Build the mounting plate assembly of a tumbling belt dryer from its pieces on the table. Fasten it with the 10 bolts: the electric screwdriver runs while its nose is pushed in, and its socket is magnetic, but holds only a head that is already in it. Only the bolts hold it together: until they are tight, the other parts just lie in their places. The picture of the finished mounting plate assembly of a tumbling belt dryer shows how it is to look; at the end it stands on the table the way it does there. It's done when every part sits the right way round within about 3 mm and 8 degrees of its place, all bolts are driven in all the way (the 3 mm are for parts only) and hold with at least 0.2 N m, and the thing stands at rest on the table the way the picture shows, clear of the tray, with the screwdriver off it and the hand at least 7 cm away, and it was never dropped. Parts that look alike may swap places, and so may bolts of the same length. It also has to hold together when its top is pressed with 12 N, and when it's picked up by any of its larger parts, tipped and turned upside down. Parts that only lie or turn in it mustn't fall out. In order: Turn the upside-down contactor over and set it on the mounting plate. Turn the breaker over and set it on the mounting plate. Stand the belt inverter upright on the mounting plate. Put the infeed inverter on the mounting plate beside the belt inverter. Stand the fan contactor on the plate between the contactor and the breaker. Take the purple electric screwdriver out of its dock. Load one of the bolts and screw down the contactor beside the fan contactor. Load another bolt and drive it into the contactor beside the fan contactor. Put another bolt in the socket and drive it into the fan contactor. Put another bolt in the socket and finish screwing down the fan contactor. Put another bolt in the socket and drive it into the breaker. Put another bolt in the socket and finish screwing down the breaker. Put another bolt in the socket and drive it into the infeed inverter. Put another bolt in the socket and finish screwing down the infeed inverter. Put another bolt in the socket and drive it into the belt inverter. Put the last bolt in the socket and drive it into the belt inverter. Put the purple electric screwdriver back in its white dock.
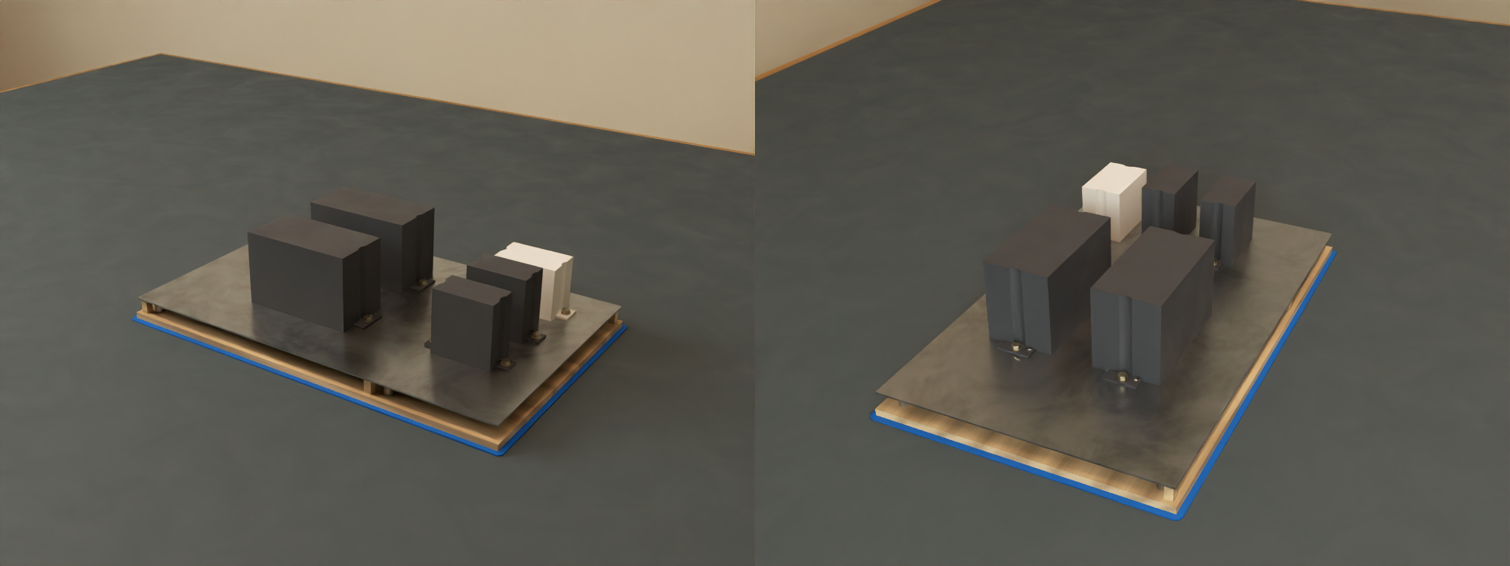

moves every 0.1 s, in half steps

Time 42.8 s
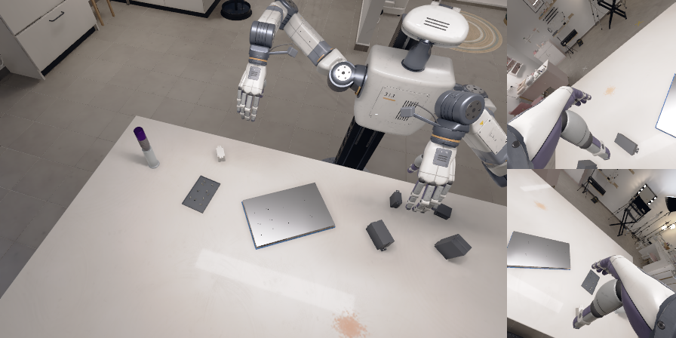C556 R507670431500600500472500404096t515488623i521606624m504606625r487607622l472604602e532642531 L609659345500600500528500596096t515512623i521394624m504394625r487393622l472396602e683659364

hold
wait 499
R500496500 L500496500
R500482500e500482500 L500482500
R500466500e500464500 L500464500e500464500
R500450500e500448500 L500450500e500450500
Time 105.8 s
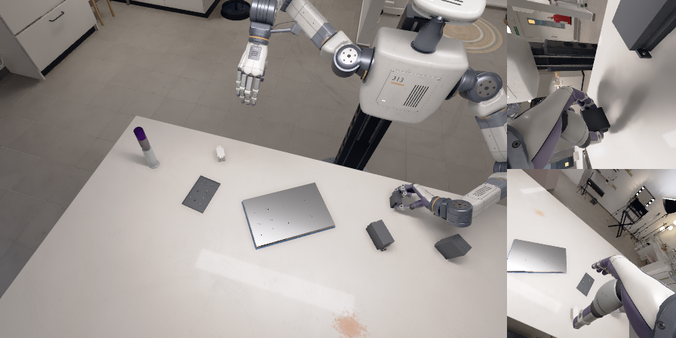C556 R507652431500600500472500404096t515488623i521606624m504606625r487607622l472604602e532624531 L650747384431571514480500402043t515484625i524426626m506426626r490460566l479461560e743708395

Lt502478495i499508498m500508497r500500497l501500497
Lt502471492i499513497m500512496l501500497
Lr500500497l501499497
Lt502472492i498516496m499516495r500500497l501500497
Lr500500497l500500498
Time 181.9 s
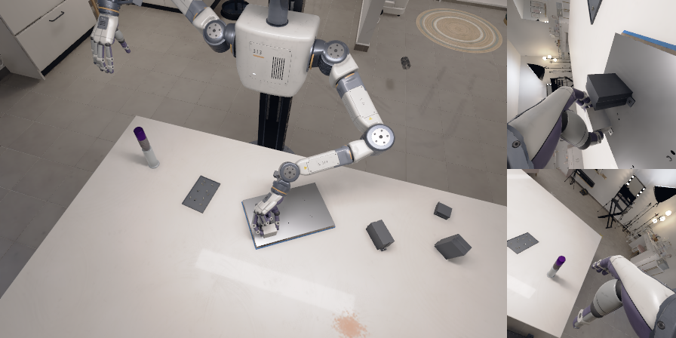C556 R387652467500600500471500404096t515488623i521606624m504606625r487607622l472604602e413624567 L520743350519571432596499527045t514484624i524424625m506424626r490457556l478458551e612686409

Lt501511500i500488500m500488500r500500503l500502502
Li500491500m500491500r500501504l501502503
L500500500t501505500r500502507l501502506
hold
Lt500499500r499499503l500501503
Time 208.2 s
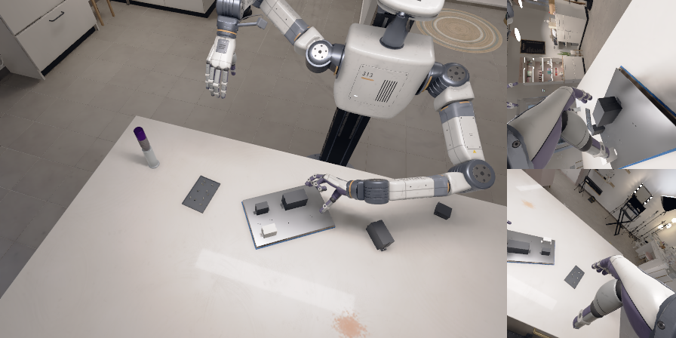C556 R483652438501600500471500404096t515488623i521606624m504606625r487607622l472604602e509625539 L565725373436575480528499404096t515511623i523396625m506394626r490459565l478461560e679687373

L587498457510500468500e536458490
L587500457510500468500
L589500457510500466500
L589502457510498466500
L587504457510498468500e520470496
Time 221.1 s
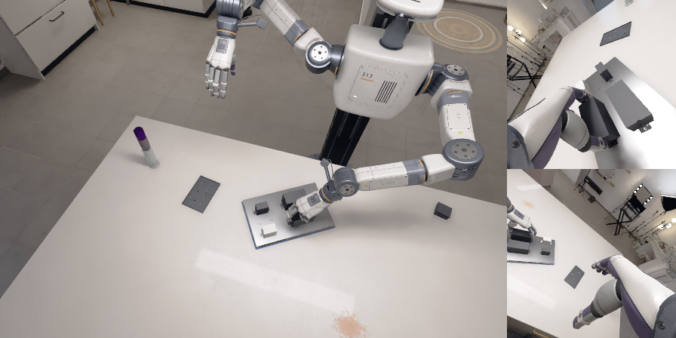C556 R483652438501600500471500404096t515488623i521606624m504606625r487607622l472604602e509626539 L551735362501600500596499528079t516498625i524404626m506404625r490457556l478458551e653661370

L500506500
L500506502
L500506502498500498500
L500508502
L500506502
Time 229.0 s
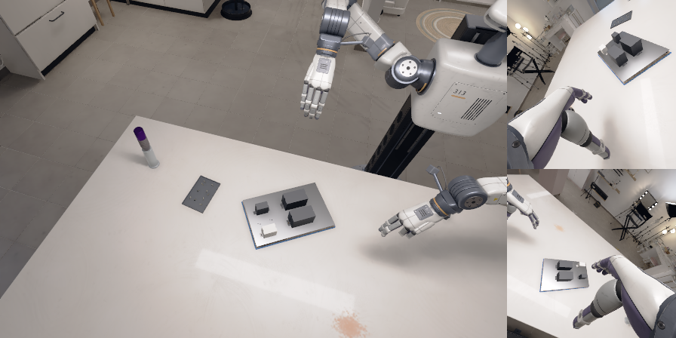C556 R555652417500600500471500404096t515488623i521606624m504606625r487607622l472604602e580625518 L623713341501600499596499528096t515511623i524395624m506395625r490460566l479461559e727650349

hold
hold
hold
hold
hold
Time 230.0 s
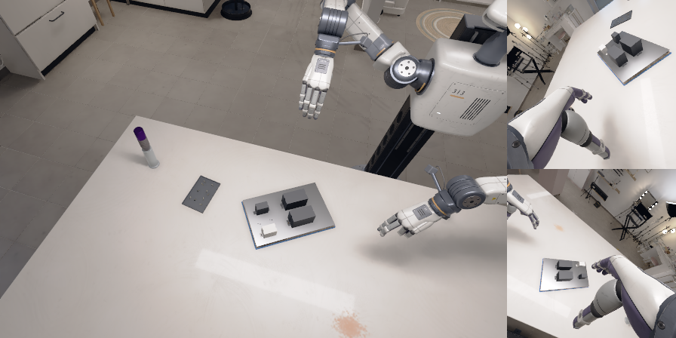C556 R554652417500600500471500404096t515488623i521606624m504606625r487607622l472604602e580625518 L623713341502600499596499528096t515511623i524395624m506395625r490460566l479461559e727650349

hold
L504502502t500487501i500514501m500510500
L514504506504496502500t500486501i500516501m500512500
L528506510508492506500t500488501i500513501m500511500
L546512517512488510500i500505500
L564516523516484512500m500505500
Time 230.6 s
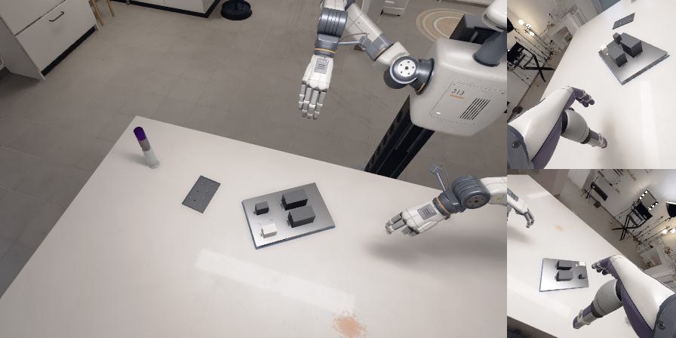C556 R554652417501600500471500404096t515488623i521606624m504606625r487607622l472604602e580625518 L628714343498600504594501533071t515496626i524412626m506408625r490460566l479461559e734651348

L580520527520480514500t500498498m500505500
L590522531522476516500t500499500i500504500m500505500e608524499
L596526533522476518500t500485500i499510500m500511499r500500497l500500498
L598528535524476518500t501475498i499514499m500514497l501500497
L596526535524476518500t500502499i500496500m500497500r500500501l500500501
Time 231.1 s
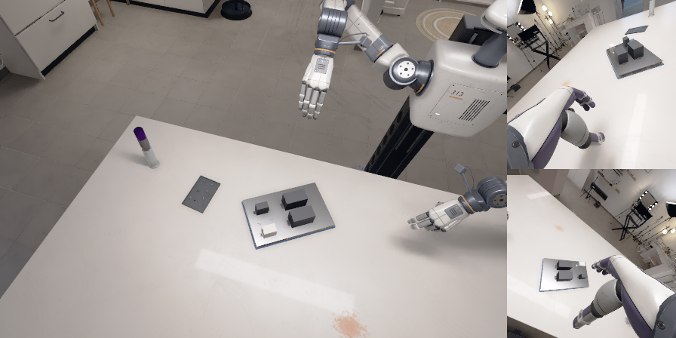C556 R554652417501600500471500404096t515488623i521606624m504606625r487607622l472604602e580626517 L649720351481596519585507552046t515482625i523422625m506421624r490460564l479461558e761659348

L596530537524476516500r500500502l500500502
L592530537524476516500
L592530539524476516500e611544557
L592530539522476518500
L594530539522478518500
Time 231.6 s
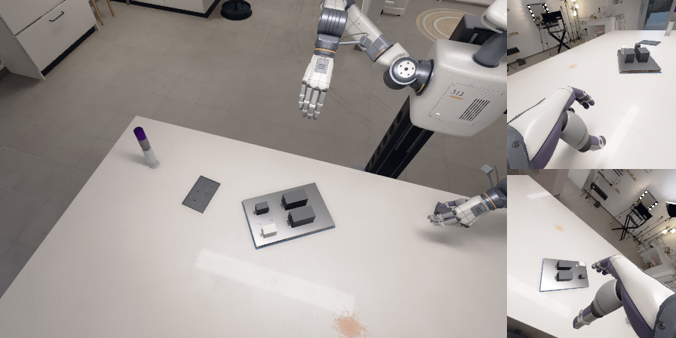C556 R554652417501600500471500404096t515488623i521606624m504606625r487607622l472604602e580625517 L672727361461586531571507570066t515494624i523413626m506413625r490460566l479461560e790671361

L596532539524478516500
L590530535522478516500
L582534533520480514500
L568536527516484512500
L548536519512488508500
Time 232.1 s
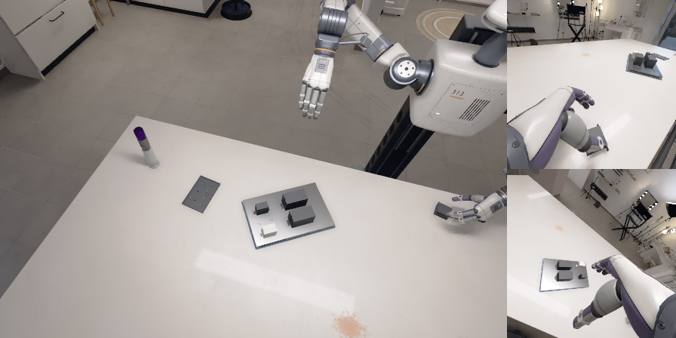C556 R554652417501600500471500404096t515488623i521606624m504606625r487607622l472604602e580625517 L693735370443574537556502583066t515494624i523413626m506413625r490460566l479461560e813675383

L530534510508492506500
L512526504
L504518502
hold
hold
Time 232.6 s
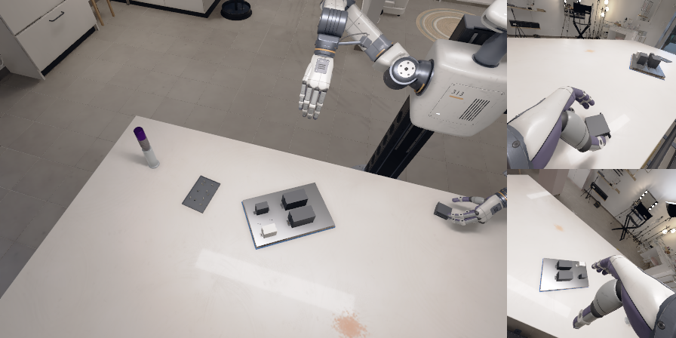C556 R554652417501600500471500404096t515488623i521606624m504606625r487607622l472604602e580625517 L697740371440571537553501585066t515494624i523413626m506413625r490460566l479461560e815676387

hold
hold
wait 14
L500506500
L498512502
L498522502
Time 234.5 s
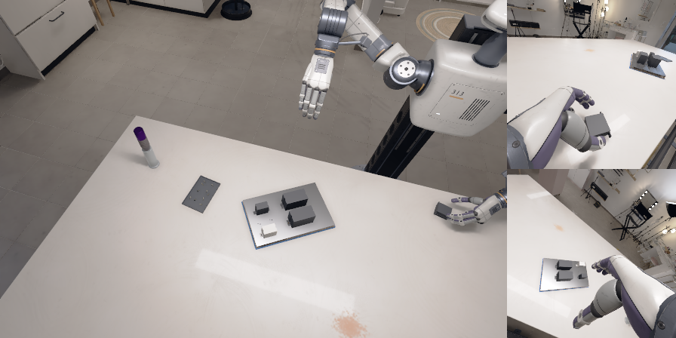C556 R554652417500600500471500404096t515488623i521606624m504606625r487607622l472604602e580625517 L697742372440571537554501584066t515494624i523413626m506413625r490460566l479461560e815677387

L498528502
L500532502
L498530502
L498526500
L500518498
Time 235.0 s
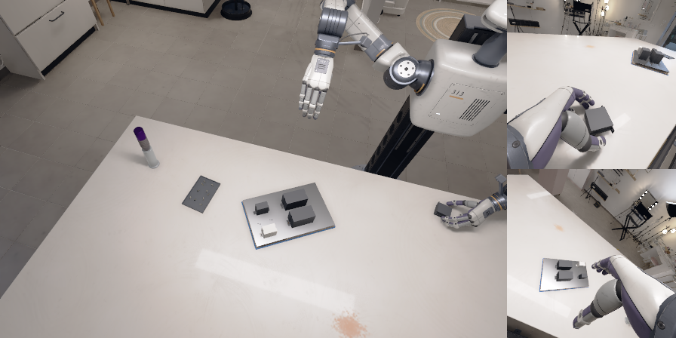C556 R554652417501600500471500404096t515488623i521606624m504606625r487607622l472604602e580625517 L697749372440571537553501585066t515494624i523413626m506413625r490460566l479461560e813682387

L500510500
hold
hold
Lt500494500i500504500m500505500
Lt500487500i500511500m500512500
Lt500487500i500511500m500512500
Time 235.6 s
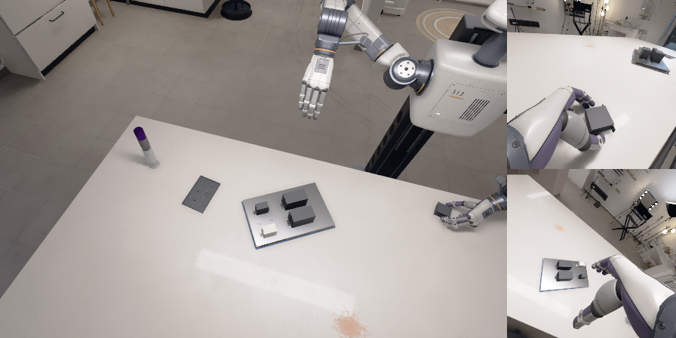C556 R554652417501600500471500404096t515488623i521606624m504606625r487607622l472604602e580625517 L697750372440571537553501585056t515488624i523418626m507417625r490460566l479461560e813683388

Lt500489500i500511500m500512500
Lt500491500i500511500m500512500
Lt500494499i500504499m499503499l500500499
Lt502483496i499507498m499506497r500500497l500500497
Lt503471492i499511497m499510496l501500497
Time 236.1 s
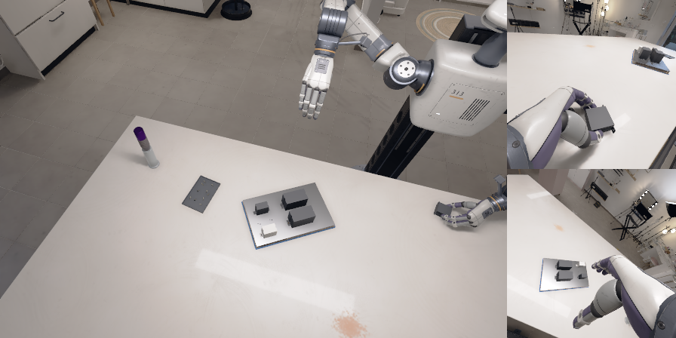C556 R554652417501600500471500404096t515488623i521606624m504606625r487607622l472604602e580625517 L697750372440571537553501584040t515481624i524426626m507425625r490460565l478461558e813683388

Lt503474493i499513497m499511496r500500497
Lt502473493i499517497m499515496r500500497l501499498
Li498517496l501499498
Lr500500497l500500498
Lt503473492m500513496r500500497l500500498
Ll500500498
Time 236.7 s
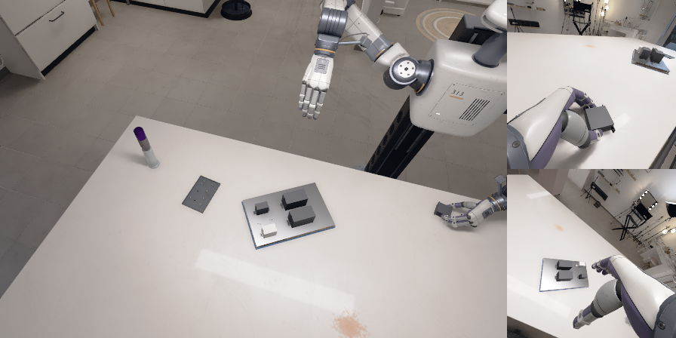C556 R554652417501600500471500404096t515488623i521606624m504606625r487607622l472604602e580625517 L697750372440571537553501585038t515479624i523426625m506426625r490460559l479460554e813683388

Lr500499498l500499498
Lm499513496r500499498l500499498
hold
Lr500499499l500499499
hold
Lr499499499
Lr499499499
Lr500498499
hold
Lr500499500
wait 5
L500496500
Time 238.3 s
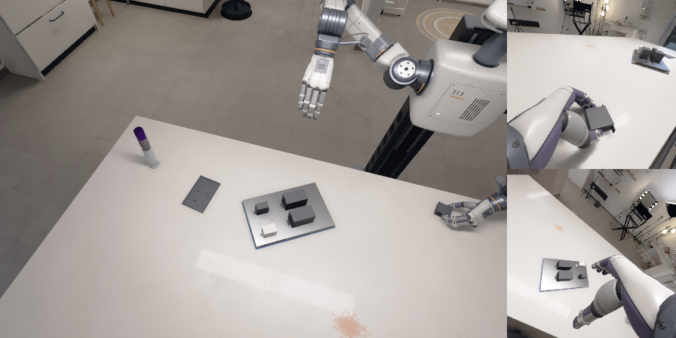C556 R554652417501600500471500404096t515488623i521606624m504606625r487607622l472604602e580625517 L697750372440571537553501585038t515479624i523426625m506426625r490457556l478458551e813683388

L502490500
L502480496498500498500
L502470490496502496500e500468488
L506462478488506490500
L510458462480510486500
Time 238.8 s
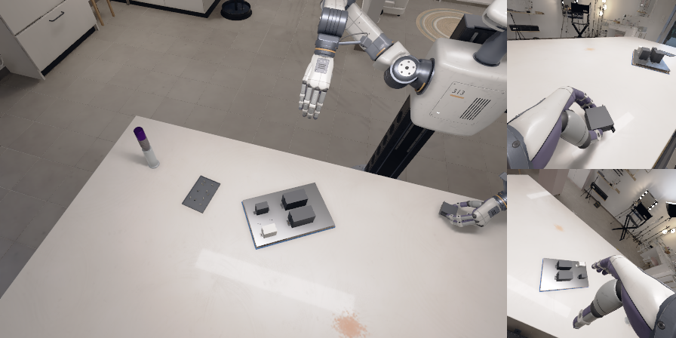C556 R554652417500600500471500404096t515488623i521606624m504606625r487607622l472604602e580625518 L698743369445576534556503583038t515479624i523426625m506426625r490457556l478458551e814677386

L515460448472512480500
L517464434466516476500
L519470428460518471500
L521472424458520469500
L521472426458518469500
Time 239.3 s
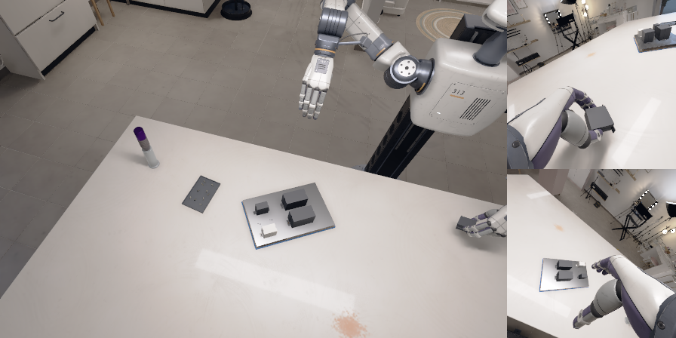C556 R554652417500600500471500404096t515488623i521606624m504606625r487607622l472604602e580625518 L704736351468594513569513571038t515479624i523426625m506426625r490457556l478458551e812666381

L521472426458518469500
L521474428458518469500
L521472426458520469500e486474482
L521472426458520469500
L523472428458518469500
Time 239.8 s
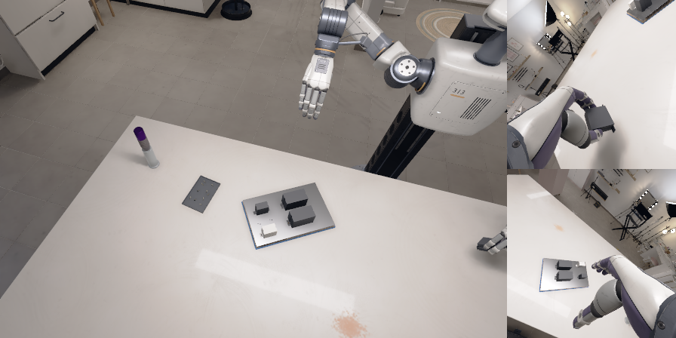C556 R554652417500600500471500404096t515488623i521606624m504606625r487607622l472604602e580624518 L710729331494598481584516552038t515479624i523426625m506426625r490457556l478458551e809660376

L525476428458518469500
L525476428458518471500
L525476428458518471500
L525478430458518471500
L523480434460518471500e492488490
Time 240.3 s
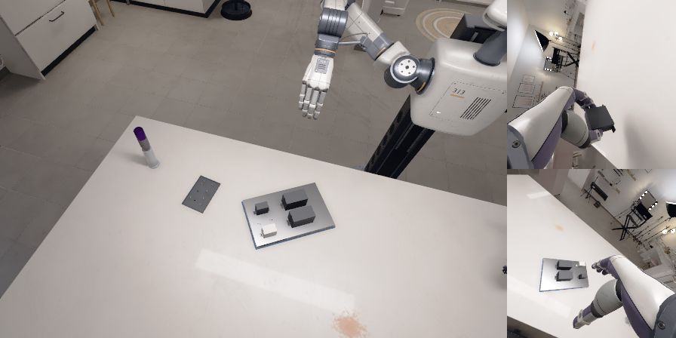C556 R554652417500600500471500404096t515488623i521606624m504606625r487607622l472604602e580624518 L717722311511584446594508533038t515479624i523426625m506426625r490457556l478458551e807658374

Re500504500 L521486442466516476500
L515488452472512480500
L510492466482508486500
L506492480488504492500
hold
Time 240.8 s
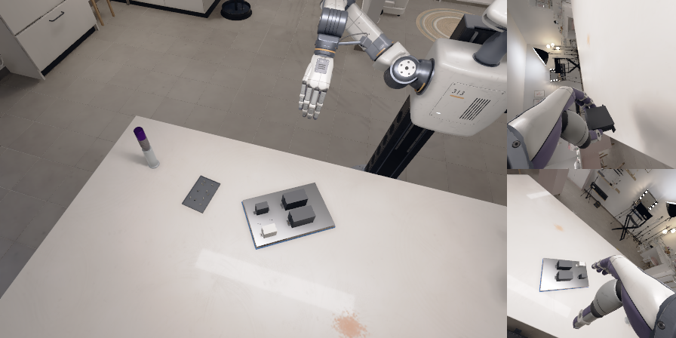C556 R554652417501600500471500404096t515488623i521606624m504606625r487607622l472604602e580625518 L720719301517570431597501525038t515479624i523426625m506426625r490457556l478458551e806657373

hold
hold
hold
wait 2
B500497500
B500492500
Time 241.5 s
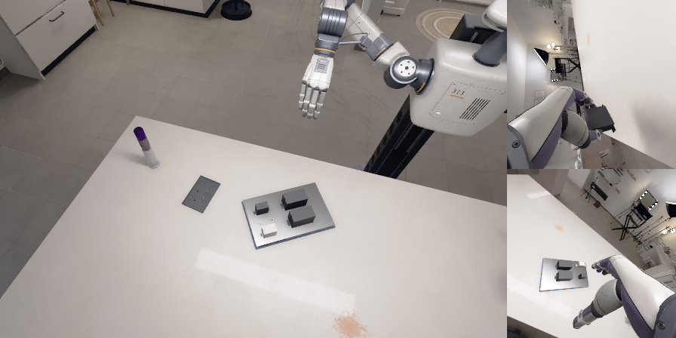C556 R554652417500600500471500404096t515488623i521606624m504606625r487607622l472604602e579625518 L720719301517570431597501525038t515479624i523426625m506426625r490457556l478458551e806657373

B500486500
B500481500
B500475500
B500470500
B500465500
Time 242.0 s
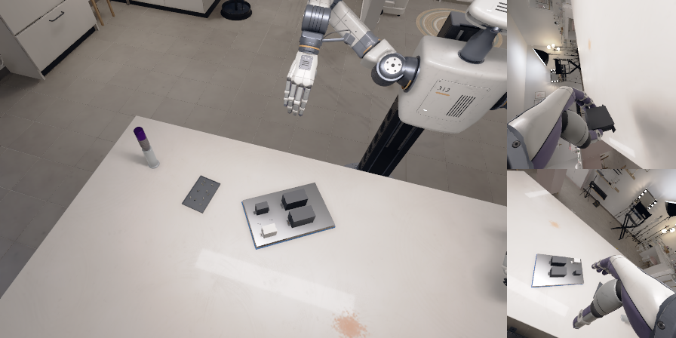C556 R541652421500600500471500404096t515488623i521606624m504606625r487607622l472604602e568625521 L707719305517570431597501525038t515479624i523426625m506426625r490457556l478458551e795657376

B500460499
B500456499
B500452500
B500447500
B500443500
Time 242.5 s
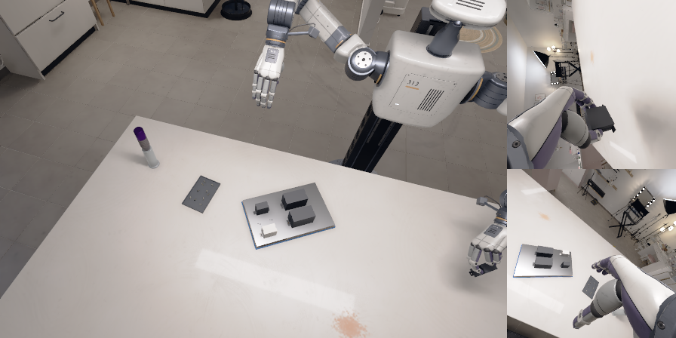C556 R516652429500600500471500404096t515488623i521606624m504606625r487607622l472604602e545625528 L682719312517570431597501525038t515479624i523426625m506426625r490457556l478458551e771657383

Lt502472492 B500440499
B500437499
B501434500
B501431500
B500430499
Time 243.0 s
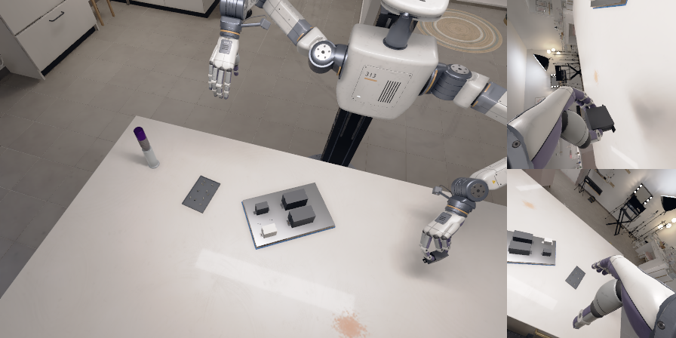C556 R482652439501600500471500404096t515488623i521606624m504606625r487607622l472604602e511625538 L648719322517570431597501524038t515479624i523426625m506426625r490457556l478458551e737657393

B500428499
B500426500
B501426500
B501426499
B500426499
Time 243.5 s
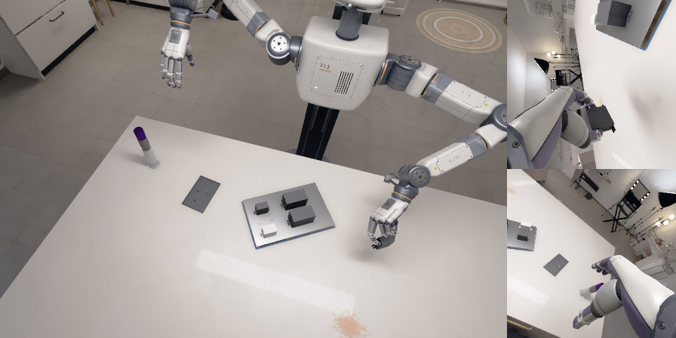C556 R443652451501600500471500404096t515488623i521606624m504606625r487607622l472604602e473625550 L608720334517570431597501524038t515479624i523426625m506426625r490457556l478458551e699657404

B501427500
B501428500
B500429499
B500430499
B501433500
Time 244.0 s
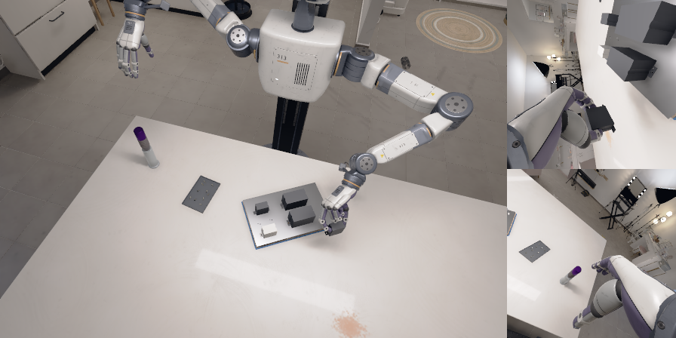C556 R406652462501600500471500404096t515488623i521606624m504606625r487607622l472604602e436625561 L571719345517570431597501524038t515479624i523426625m506426625r490457556l478458551e661657415

B501435500
B500439500
B501441499
B501445499
B500449500
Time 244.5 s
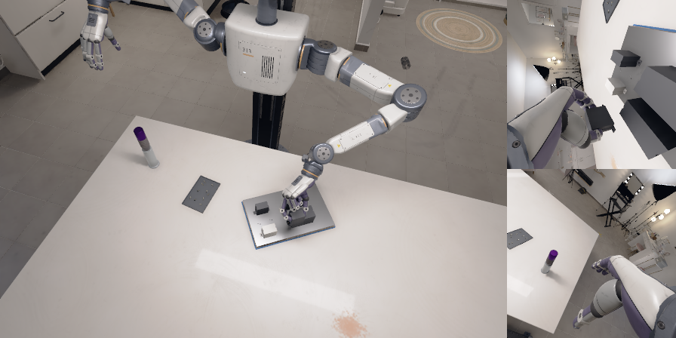C556 R375652472501600500471500404096t515488623i521606624m504606625r487607622l472604602e404625571 L540719354517570431597501524038t515479624i523426625m506426625r490457556l478458551e629657424

B500453500
B501458500
B501463500
B500468500
B500472499
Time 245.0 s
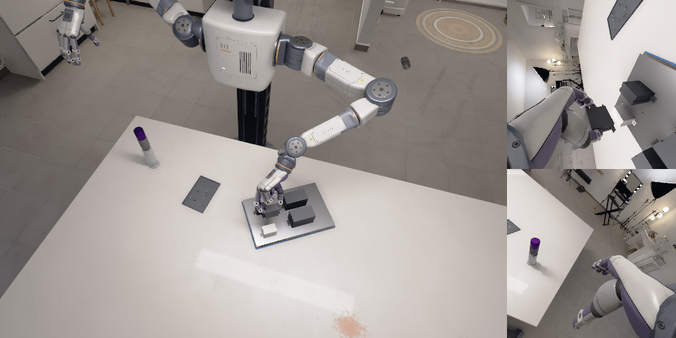C556 R355652477501600500471500404096t515488623i521606624m504606625r487607622l472604602e383625577 L520719360517570431597501524038t515479624i523426625m506426625r490457556l478458551e608657430

Lt501472492 B500478499
B500484500
B501489500
hold
Lt503473492
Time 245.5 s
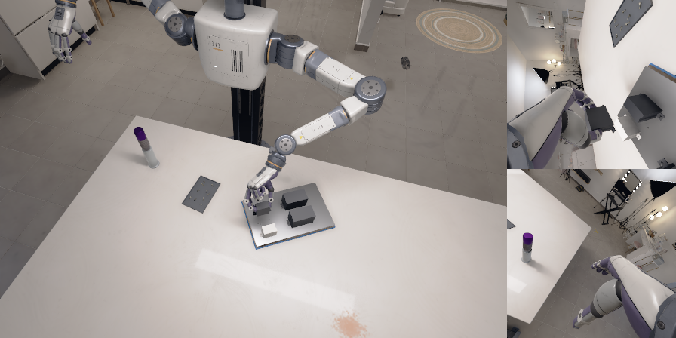C556 R348653479501600500470500404096t515488623i521606624m504606625r487607622l472604602e375625579 L513719361516570431597501524038t514479624i523426625m506426625r490457556l478458551e600657432

hold
hold
hold
hold
hold
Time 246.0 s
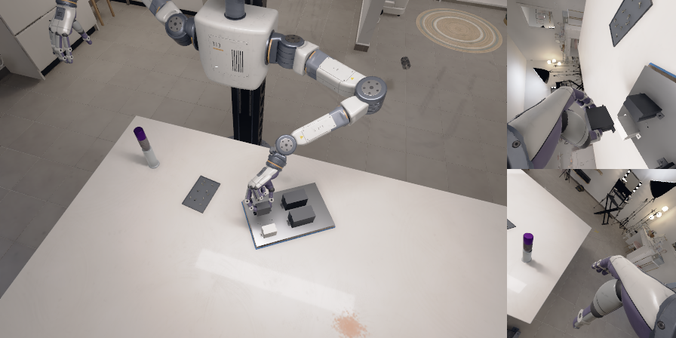C556 R349652479501600500470500404096t515488623i521606624m504606625r487607622l472604602e375625579 L514719361516570431597501524038t515479624i523426625m506426625r490457556l478458551e600657432

hold
hold
hold
hold
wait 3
L502504500
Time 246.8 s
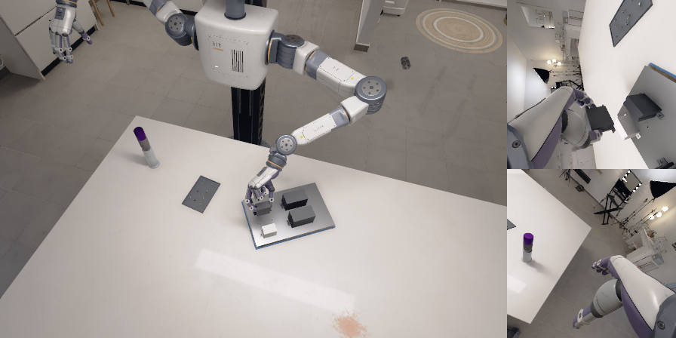C556 R349652479500600500470500404096t515488623i521606624m504606625r487607622l472604602e375625579 L514719361516570431597501524038t515479624i523426625m506426625r490457556l478458551e600657432

L506512500
L510526498
L514540498
L516552498
L514556498500498500500
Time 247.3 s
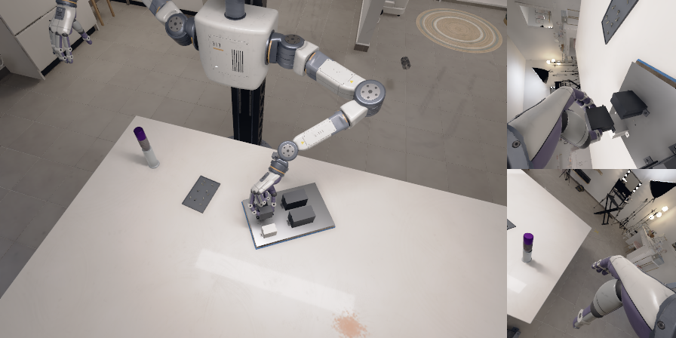C556 R349652479500600500470500404096t515488623i521606624m504606625r487607622l472604602e375625579 L517728361516570431597501524038t515479624i523426625m506426625r490457556l478458551e601661433

L508554498t503472492
L502546498
L498536498
L498524500
L498512502
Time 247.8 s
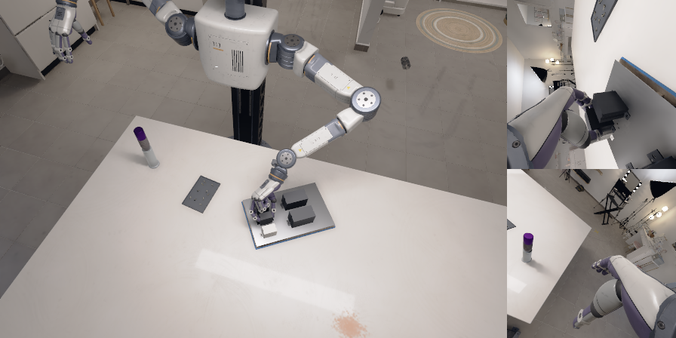C556 R349652479500600500470500404096t515488623i521606624m504606625r487607622l472604602e375625579 L517738361517570431597501525038t515479624i523426625m506426625r490457556l478458551e599667432

L498504500
hold
L500500500
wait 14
Lt503472492
hold
hold
hold
hold
hold
hold
hold
hold
hold
hold
L500504502
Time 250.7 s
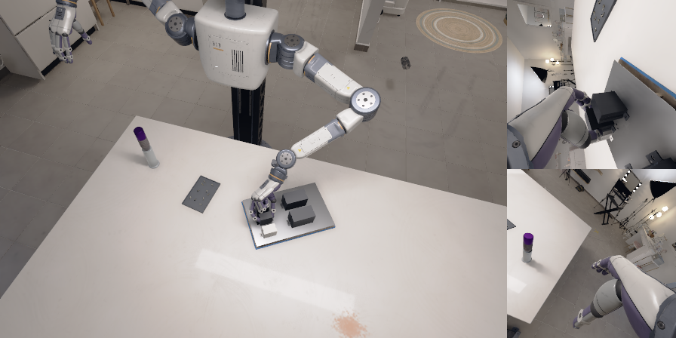C556 R349652479500600500470500404096t515488623i521606624m504606625r487607622l472604602e375625579 L517738361517570431597501525038t515479624i523426625m506426625r490457556l478458551e599667432

L502506504502502502500
L502506502
L504506500
L500508500
L500508500
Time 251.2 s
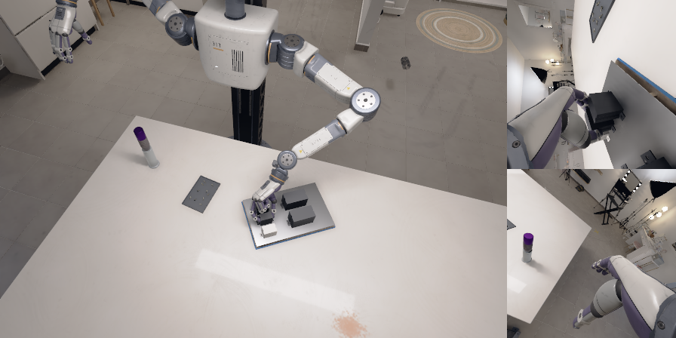C556 R349652479500600500470500404096t515488623i521606624m504606625r487607622l472604602e375625579 L517740361516571431597502524038t515479624i523426625m506426625r490457556l478458551e599668432

L500506500
L500506502
hold
hold
hold
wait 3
